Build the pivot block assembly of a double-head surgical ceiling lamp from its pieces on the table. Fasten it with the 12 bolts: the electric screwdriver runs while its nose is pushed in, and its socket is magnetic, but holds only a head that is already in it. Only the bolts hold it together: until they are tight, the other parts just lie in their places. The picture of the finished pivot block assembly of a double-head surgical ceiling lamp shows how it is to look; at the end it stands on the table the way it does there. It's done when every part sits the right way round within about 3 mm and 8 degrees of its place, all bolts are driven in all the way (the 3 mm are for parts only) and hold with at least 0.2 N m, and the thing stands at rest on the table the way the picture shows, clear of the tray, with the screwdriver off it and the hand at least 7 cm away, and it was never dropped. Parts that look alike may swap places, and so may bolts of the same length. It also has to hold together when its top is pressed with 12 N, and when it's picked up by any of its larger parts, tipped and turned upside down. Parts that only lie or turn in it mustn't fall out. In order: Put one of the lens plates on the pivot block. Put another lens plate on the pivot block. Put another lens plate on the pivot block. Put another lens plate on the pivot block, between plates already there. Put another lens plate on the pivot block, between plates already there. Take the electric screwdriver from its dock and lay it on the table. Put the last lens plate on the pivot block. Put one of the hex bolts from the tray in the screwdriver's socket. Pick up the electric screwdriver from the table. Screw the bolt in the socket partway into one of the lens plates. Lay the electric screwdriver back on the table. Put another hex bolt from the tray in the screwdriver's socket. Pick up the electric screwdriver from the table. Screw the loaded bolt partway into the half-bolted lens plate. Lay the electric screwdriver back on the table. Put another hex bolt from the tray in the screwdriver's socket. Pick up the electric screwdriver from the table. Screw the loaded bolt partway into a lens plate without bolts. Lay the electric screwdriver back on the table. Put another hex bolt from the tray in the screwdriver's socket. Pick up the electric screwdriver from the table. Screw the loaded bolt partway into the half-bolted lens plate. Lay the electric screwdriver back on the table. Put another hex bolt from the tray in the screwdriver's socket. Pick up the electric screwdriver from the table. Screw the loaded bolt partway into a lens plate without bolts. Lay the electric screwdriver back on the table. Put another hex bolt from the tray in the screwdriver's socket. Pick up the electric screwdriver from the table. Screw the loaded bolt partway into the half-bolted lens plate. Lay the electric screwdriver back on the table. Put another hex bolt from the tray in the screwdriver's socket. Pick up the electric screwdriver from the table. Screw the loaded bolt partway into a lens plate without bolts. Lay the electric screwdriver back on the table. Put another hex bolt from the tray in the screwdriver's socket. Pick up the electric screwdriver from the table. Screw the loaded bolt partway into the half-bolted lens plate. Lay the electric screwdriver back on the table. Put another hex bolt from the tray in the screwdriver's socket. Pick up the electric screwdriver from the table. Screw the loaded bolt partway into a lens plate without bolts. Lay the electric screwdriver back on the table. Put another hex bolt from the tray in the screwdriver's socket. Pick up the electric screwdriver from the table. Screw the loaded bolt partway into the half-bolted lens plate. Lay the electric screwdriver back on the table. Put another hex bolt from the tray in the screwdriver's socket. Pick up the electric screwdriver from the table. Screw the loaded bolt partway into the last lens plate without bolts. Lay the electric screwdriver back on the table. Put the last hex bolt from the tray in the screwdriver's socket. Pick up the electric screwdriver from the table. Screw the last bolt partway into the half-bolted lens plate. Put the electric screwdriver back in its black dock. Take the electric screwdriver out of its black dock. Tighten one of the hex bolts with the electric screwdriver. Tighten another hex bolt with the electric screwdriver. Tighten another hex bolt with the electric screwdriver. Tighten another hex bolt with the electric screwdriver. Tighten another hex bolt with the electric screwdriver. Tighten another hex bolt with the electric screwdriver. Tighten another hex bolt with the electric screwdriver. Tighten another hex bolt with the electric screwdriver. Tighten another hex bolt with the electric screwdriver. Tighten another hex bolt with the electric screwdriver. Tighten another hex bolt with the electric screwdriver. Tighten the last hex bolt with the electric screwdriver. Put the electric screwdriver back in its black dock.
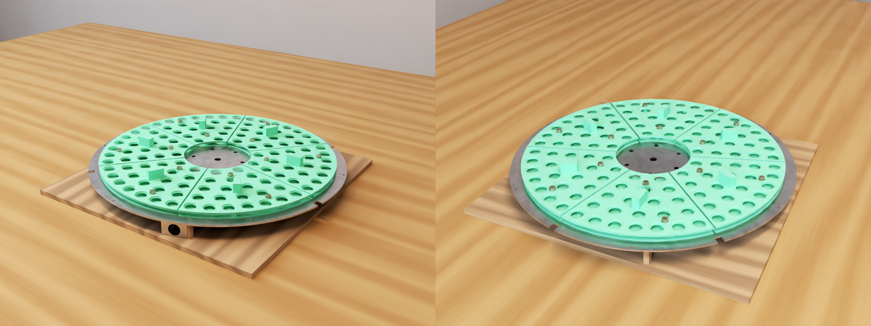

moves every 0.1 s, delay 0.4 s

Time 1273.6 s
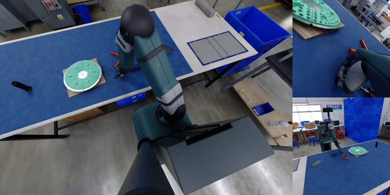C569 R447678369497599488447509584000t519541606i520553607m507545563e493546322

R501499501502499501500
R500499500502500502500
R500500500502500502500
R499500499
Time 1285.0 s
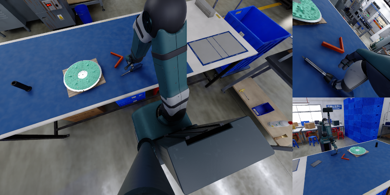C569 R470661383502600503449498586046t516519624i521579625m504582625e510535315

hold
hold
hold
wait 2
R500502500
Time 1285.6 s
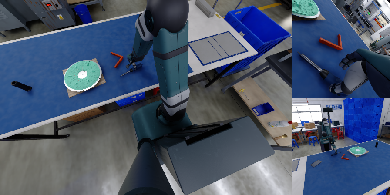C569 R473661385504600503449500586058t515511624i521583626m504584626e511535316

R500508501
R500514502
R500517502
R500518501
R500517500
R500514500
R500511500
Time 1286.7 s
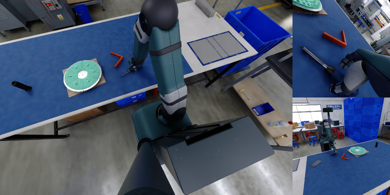C569 R473671385504600503449500586058t515511624i521583626m504584626e508540323

Rt500506500i500495500m500495500
hold
Rm500495500
Rt500504500i500495500m500494500
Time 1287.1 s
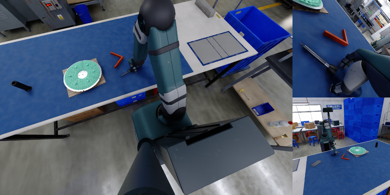C569 R473673385504600503449500586058t515511624i521583626m504584626e507542325

Ri500498500m500498500
Rt501512498i500491499m500496499
Rt501523495i500485497m500492498
Rt502525493i500483496m500490497
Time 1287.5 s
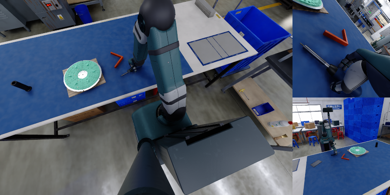C569 R473673385504600503449500586047t515516624i521578626m504579626e507542325

Rt499494502i500498501m500495501
Rt499494502i500502501m500502501
Rt500506499i500495499m500499500
Rt502521494i500488496m500495498
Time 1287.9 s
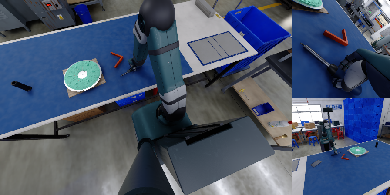C569 R473673385504600503449500586027t516529623i521569624m504572624e507542325

Rt503530490i499481494m500489497
R500499500t503526491
Ri499481495
hold
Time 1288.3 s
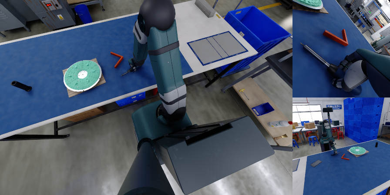C569 R473673385504600503449500586027t515527624i521568625m504570625e507542325

Rt502526490i500482494
hold
hold
hold
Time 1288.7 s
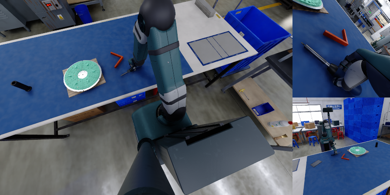C569 R473673385504600503449500586024t516529624i521567625m504568625e507542325

hold
Rt502525491
hold
Ri499483494
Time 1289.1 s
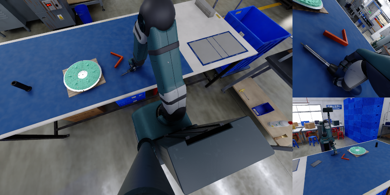C569 R473673385504600503449500586024t515529624i522567625m504568625e507542325

Rt502524491m501492497
R500498500
R500491500i499484495
R499482500
R497474499500499500500i499483495
R495470499501497499500
R489468499503494499500
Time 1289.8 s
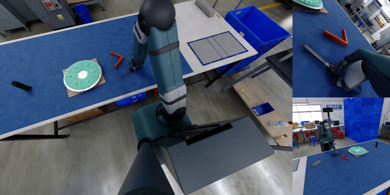C569 R473673385504600503449500586024t515528624i522567625m505568625e507542325

R482469499506490498500
R474472499508487498500
R468476498510485497500t502524492i499484495
R465478498511483497500
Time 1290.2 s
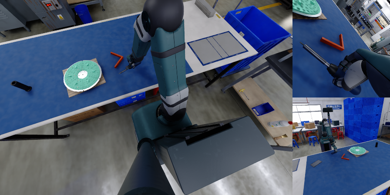C569 R471662385505600504446499584024t515528624i522567625m505568625e510537318

R464480496512483497500t502523492
R464481494513483497500m500493497
R465482493514482497500
R466484493516482497500
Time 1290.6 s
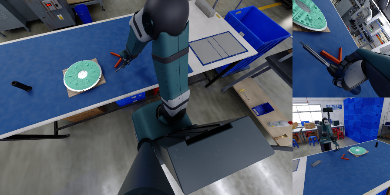C569 R460651385506598518431492572024t515528624i522567625m505568625e510533311

R467486492516483497500t503524492
R468487491517483497500m500492497
R469487490518484497500t503524491
R470488489518485498500
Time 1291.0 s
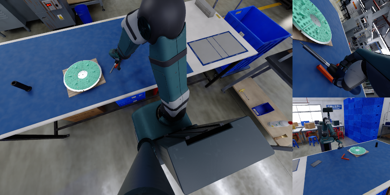C569 R445643385504593538414484549024t515528624i522567625m505568625e507533307

R470489489518485498500
R470489488519486498500t502525491i498483494
R470490488519486498500i498482494
R470491487519487498500t502526491i499482494m500492497
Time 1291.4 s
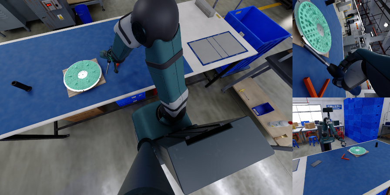C569 R432637382497580560405479522024t516528624i522567625m504568625e504533306

R470492486519488498500
R469492485519488499500
R469492484518489499500t501525491
R468493482518490499500
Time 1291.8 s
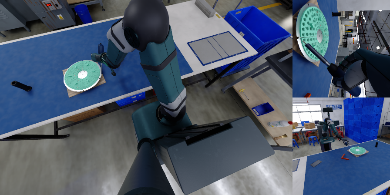C569 R419633379485562577402480497024t516528624i520567625m504568624e500535305

R468493481517490500500i499483494
R467493480517491501500
R466494479516491501500
R465495479514492501500
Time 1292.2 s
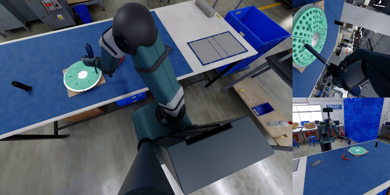C569 R406629373473540588404487476024t516528624i521567625m504568624e493538305

R467496479513493501500
R472501481511494501500
R479507485509495501500
R486514490506497501500
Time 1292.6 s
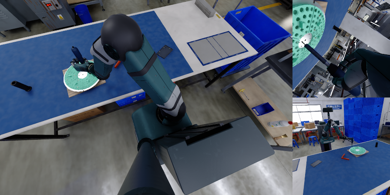C569 R391625366461518590408494461024t516528624i521567625m504568624e485542304

R492517494
R497517497501499500500
R499513498
R500507499
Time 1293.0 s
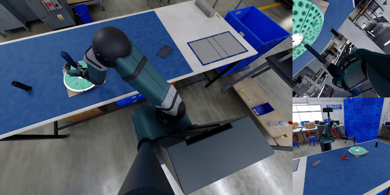C569 R380626359454504589411499454024t516528624i521567625m504568624e477548304

Rt500525491
hold
hold
hold
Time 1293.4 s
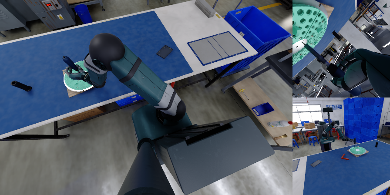C569 R379633358453503588412500453024t516528624i521567625m504568624e473553305

hold
hold
hold
Ri499482494
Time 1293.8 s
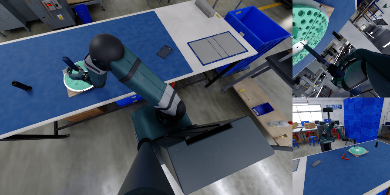C569 R379633358453503588412500453024t516528624i521567625m504568624e472553305

hold
hold
hold
hold
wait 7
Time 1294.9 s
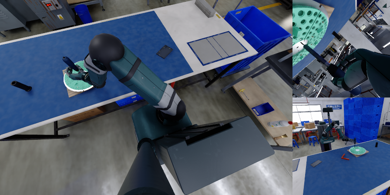C569 R379633358453503588412500453024t516528624i521567625m504568624e472553305

hold
R501500500
R500503501500500501500
R500506501501500502500
R500507501
R501506500
R501503500
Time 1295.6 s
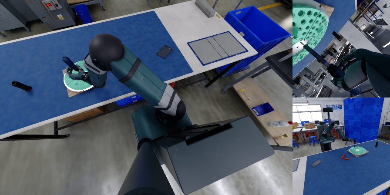C569 R379633358453503588412500453024t515528624i521567625m504568624e472553305

hold
hold
hold
hold
